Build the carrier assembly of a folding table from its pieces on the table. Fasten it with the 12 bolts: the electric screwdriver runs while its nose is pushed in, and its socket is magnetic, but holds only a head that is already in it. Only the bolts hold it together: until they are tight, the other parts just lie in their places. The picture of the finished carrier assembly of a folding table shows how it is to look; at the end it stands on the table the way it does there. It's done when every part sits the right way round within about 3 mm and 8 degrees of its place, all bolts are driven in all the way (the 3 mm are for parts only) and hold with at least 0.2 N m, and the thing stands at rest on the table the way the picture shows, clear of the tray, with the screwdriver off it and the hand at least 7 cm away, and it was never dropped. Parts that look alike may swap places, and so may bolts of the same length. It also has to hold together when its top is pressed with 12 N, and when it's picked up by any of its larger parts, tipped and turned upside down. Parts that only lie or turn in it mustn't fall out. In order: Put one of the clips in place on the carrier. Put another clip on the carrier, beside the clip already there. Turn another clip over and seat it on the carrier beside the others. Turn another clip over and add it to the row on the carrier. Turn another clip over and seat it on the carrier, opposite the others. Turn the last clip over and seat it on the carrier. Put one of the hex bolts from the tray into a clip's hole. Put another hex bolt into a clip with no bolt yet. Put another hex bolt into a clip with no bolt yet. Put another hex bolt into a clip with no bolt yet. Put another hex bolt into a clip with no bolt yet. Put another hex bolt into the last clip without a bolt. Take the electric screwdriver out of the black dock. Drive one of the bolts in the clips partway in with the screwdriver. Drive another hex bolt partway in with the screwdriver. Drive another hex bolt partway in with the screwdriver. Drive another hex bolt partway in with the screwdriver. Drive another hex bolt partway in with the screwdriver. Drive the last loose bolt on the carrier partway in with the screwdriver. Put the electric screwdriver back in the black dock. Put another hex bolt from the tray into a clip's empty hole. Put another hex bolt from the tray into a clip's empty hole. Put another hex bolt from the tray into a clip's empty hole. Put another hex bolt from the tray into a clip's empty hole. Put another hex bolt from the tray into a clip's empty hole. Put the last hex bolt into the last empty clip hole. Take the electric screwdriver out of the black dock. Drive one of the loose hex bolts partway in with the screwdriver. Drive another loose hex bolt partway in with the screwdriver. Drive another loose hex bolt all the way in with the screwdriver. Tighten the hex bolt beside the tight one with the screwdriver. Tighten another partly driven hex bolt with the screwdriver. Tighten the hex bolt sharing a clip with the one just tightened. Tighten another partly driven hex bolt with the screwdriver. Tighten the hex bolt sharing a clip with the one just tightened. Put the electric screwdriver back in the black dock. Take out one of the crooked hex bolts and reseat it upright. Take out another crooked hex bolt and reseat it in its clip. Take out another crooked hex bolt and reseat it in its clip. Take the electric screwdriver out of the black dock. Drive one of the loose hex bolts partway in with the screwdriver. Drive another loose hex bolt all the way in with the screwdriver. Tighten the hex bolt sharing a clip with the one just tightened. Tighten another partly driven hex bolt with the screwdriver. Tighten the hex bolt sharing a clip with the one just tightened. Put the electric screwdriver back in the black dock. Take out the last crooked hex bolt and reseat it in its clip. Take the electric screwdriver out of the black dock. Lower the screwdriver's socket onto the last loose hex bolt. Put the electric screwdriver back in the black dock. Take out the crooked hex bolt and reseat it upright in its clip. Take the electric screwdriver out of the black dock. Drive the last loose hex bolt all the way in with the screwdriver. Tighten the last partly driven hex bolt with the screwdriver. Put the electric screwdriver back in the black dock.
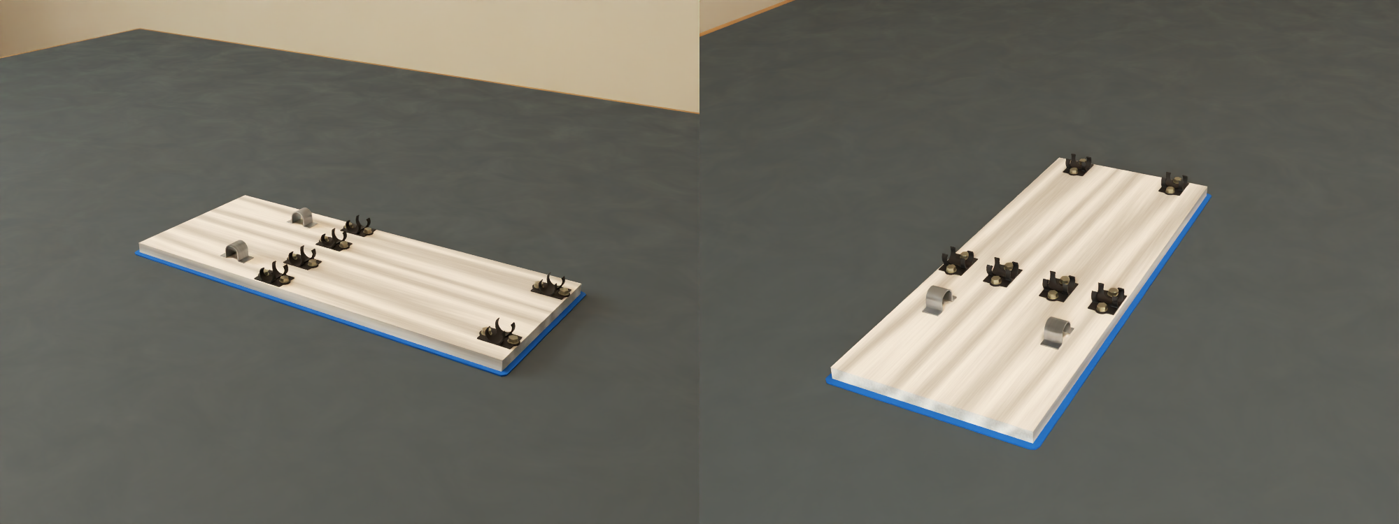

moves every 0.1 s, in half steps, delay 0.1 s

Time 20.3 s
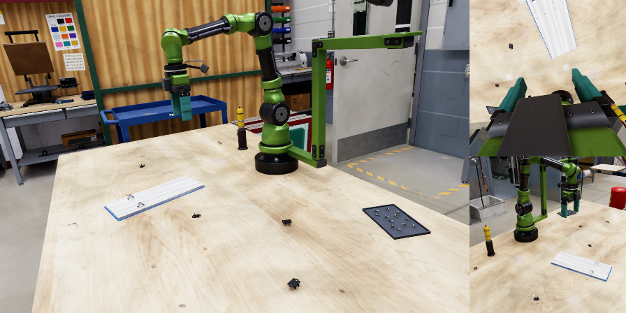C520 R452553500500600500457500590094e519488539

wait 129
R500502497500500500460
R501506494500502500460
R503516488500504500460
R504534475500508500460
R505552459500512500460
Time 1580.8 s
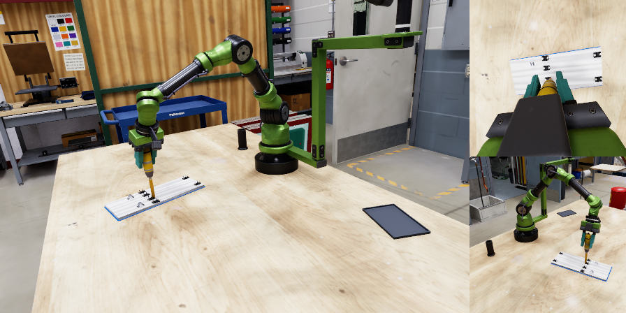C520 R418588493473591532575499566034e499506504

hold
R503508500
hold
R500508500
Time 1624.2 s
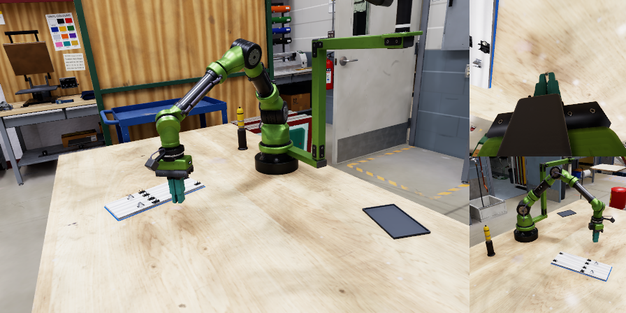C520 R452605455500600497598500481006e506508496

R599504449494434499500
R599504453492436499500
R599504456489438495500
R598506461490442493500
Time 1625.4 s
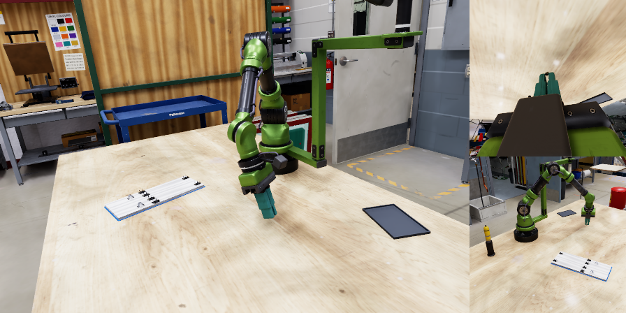C520 R518608431530594485546500589006e514504498

R599504490491472474500
R601502493492476471500
R601502496491480470500
R602502498491482467500
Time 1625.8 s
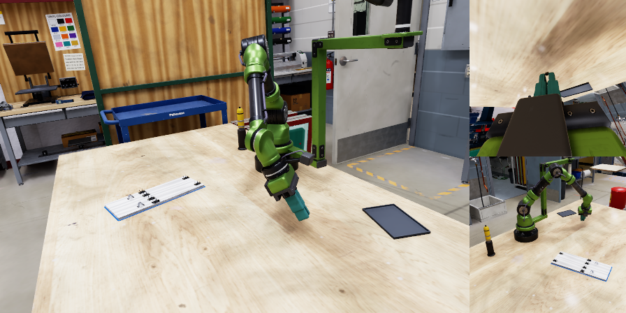C520 R536609429547587486529499596006e512507495

R600504502493484466500
R601504503493486466500
R604504507494488465500
R605502508493492463500
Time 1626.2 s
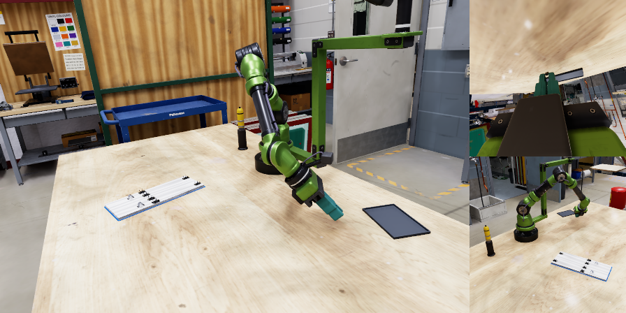C520 R561610429571570489516500599006e506516489

R602502508495494462500
R597502509495494462500
R594502511496496464500
R579506510497498468500e475578469
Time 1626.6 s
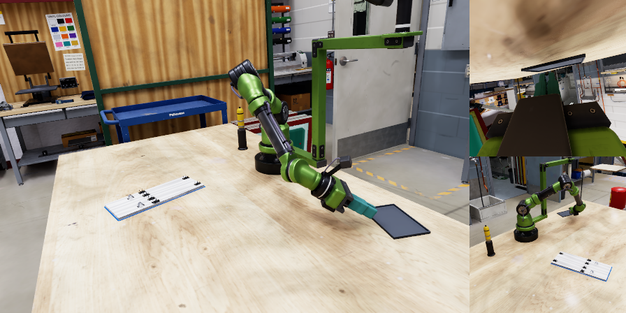C520 R583610431588547490511500599006e501530481

R559510507498498477500
R535512504498498487500
R517512503
R503514500500500497500
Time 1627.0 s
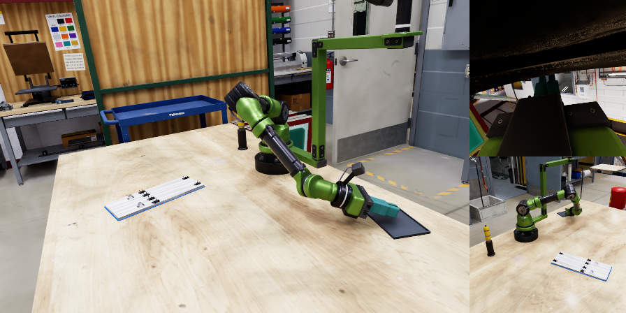C520 R594612433594534491509500600006e499540477

R501512502
R498510501
hold
hold
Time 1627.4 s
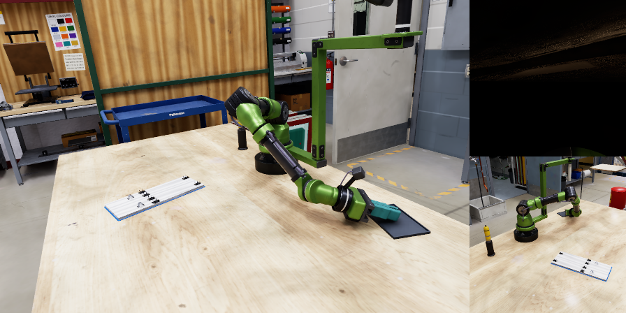C520 R594614433594533491509500600006e499542477

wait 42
R500500500498500501507
hold
R500500500500500500500
hold
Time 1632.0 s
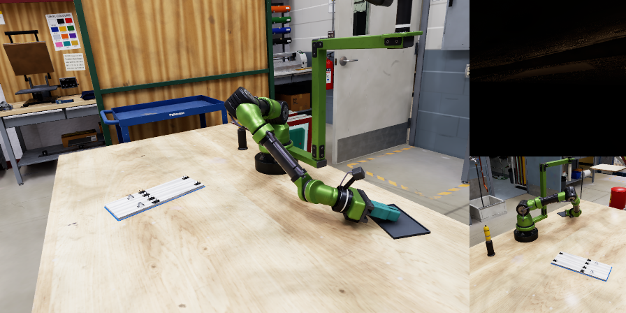C520 R594614433594534491509500600013e499542477

R500500500
R500494500
R500490500500500503500
R497488502501500509500
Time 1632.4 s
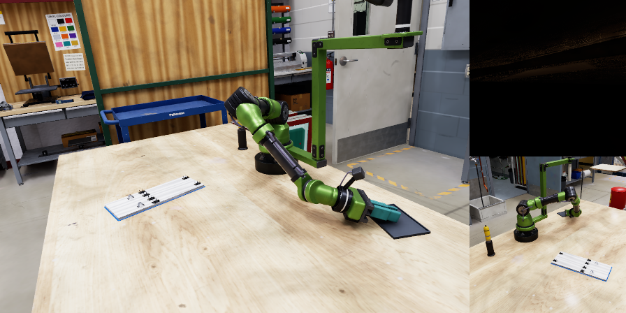C520 R594613433594534491509500600013e499540477

R491492501502500520500
R480498502504500544500
R472500503506500560500
R470500502506500567500
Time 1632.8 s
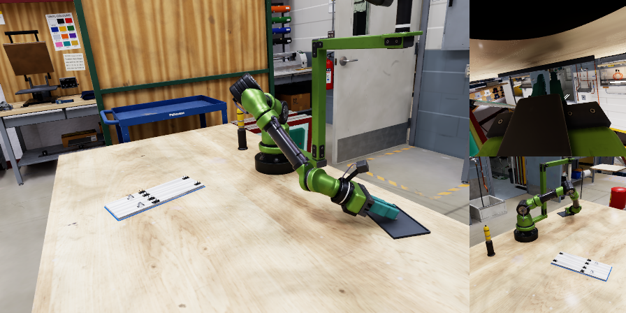C520 R591612433584554492509500600013e512523481

R471500501506500560500e599426537
R480498500502500540500
R490502500501502522500
R497502500e510496503
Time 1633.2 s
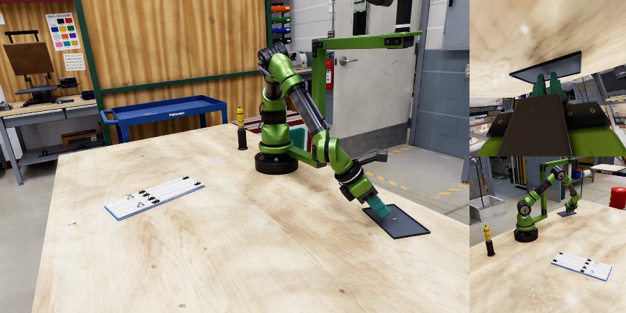C520 R586612434559581494509500600013e527512487

hold
hold
hold
hold
hold
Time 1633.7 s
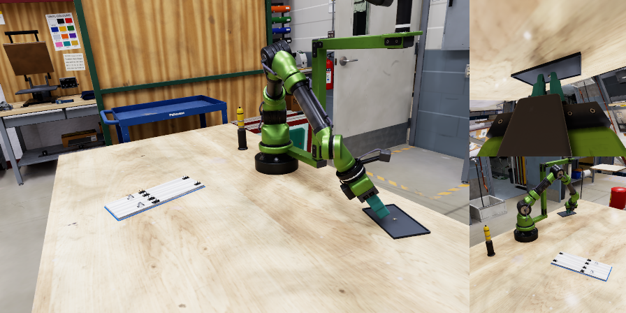C520 R586613433557582494510500600013e527512487

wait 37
R500500500500496500500
R500500500500494500500
R501500494500486500500
R501502492501476502500
R502502489501472502500
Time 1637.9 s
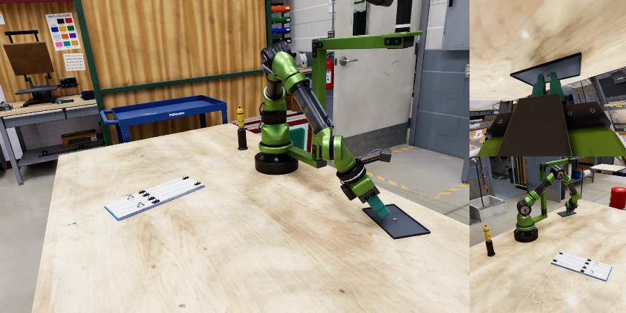C520 R586613433558582499502500600013e527515485

R500502490500472500500
R500502493500478500500
R502502496500486500500
R500500497
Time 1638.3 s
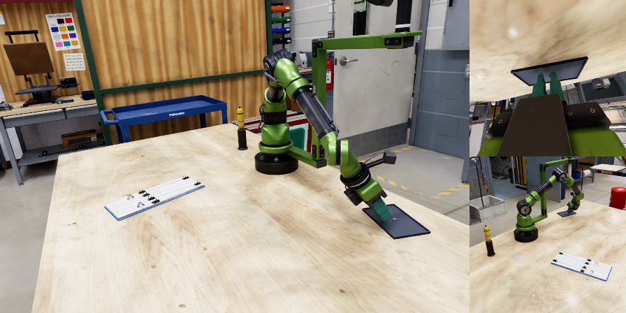C520 R586613431557582509484500599013e528519482

hold
R500500500
hold
hold
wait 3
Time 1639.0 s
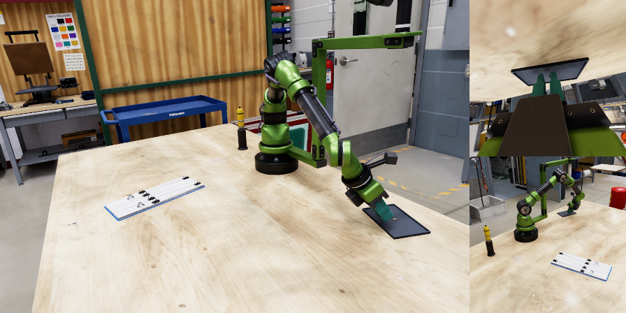C520 R586613431556582510483500598013e528519481

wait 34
R500500500500500497500
R503500500501500494500
R504500502502500489500
R510498503504500482500
R514498505504500475500
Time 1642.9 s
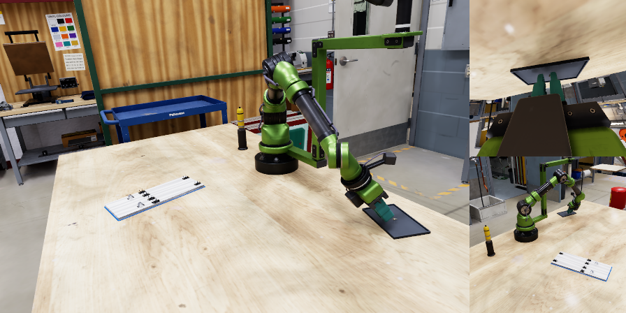C520 R587613431561578511483500598013e525521480

R515498504505500469500
R515498504505500466500
R515498504505500466500
R515498504507500465500
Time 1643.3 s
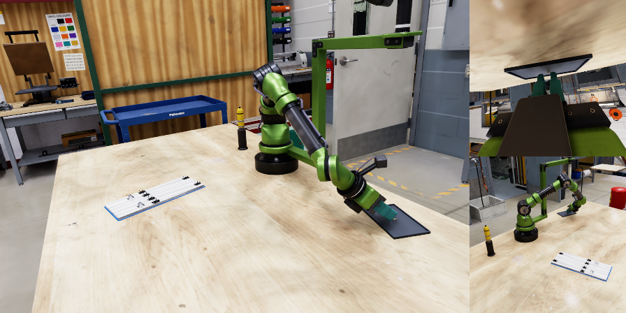C520 R590613432577562514483500598013e516529477

R515498504507500465500
R514498505505500469500
R511498505504500472500
R507500503503500480500
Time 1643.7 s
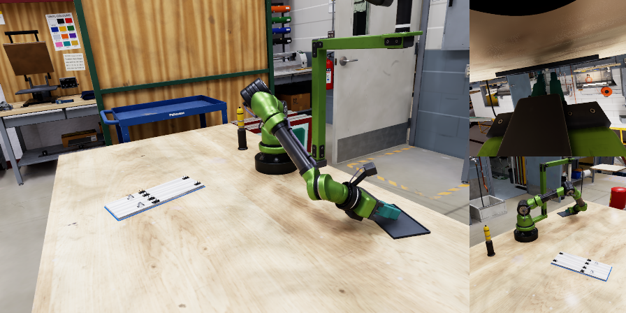C520 R593612433590542516483500598013e508540474

R506502501502500486500
R503504500
R501506502
R500508500
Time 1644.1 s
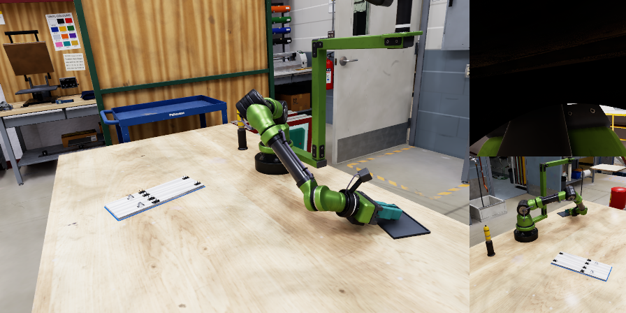C520 R594613433593533516483500598013e507544473

R500510500
hold
R500504500
R500502500
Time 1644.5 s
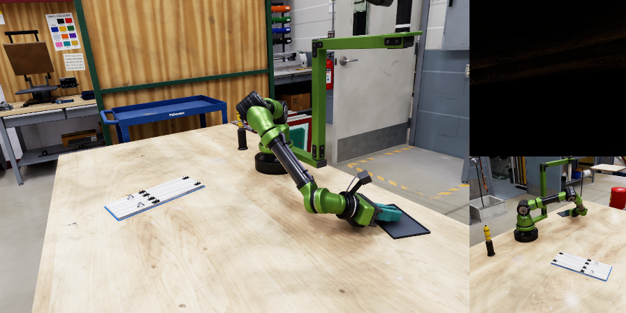C520 R594614433593533516483500598013e507545473

hold
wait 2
Re519486499
hold
hold
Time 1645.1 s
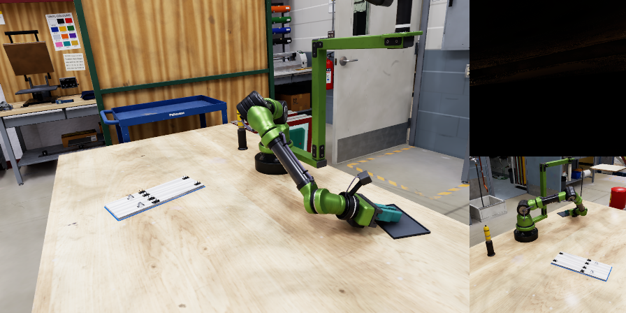C520 R594614433593534516483500598013e509543472

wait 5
R500500500500500500487
hold
hold
hold
hold
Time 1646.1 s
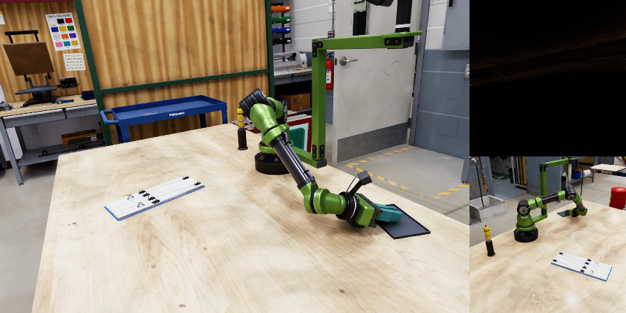C520 R594614433593534516483500598006e509543472

hold
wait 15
R500496500
R500490500
R499480498
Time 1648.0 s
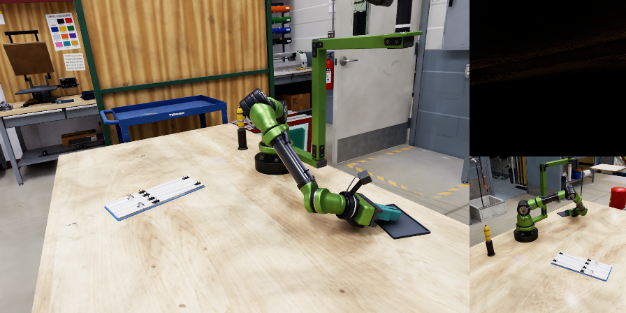C520 R594613433593534516483500598006e509542473

R497470500500502500500
R484468499500506503500
R465478496500514507500
R441490493499524513500
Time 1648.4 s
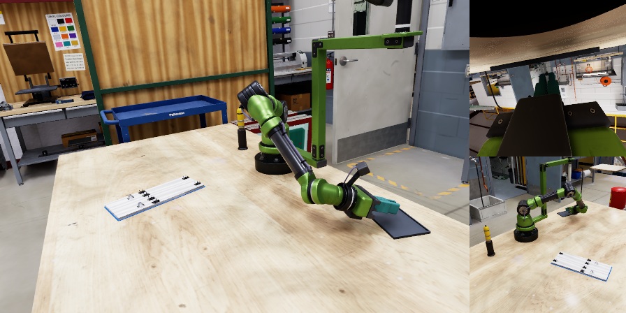C520 R591608433593536511488500599006e507535476

R417496491500536517500
R400498491501542522500
R393498491502544523500
R393498491504544522500
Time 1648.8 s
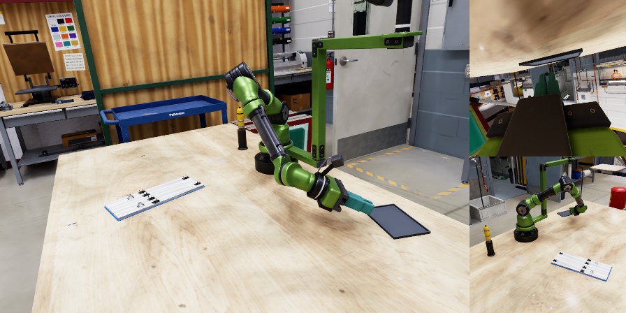C520 R571607431586549485517500598006e499522488

R394500493506546523500
R395500495508546521500
R395500495510546520500
R394500497511546519500
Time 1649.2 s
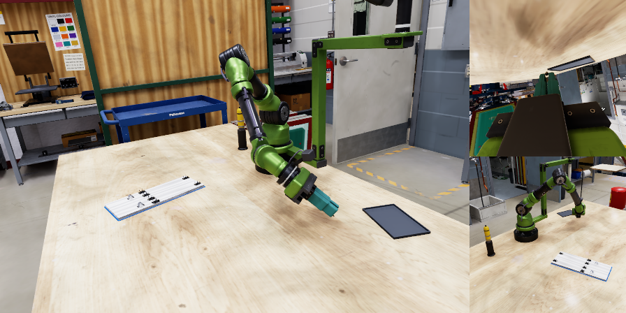C520 R547607430568563462550500587006e497510499

R394500500514546519500
R394500503516546518500
R397500505517544517500
R397500508518546514500
